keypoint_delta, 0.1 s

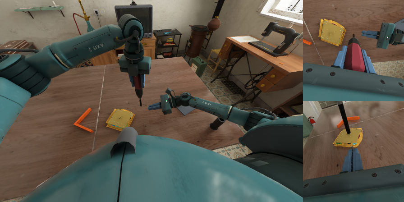R -7 497 354, -94 34 -3, -4 -2 100, 2. L -60 304 347, 0 100 0, 99 0 -14, 33. Base. Camera 583, 0 77 63, 100 0 0

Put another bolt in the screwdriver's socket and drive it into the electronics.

R476504494494485506495486497 L500499500467500504533500495 B500500500
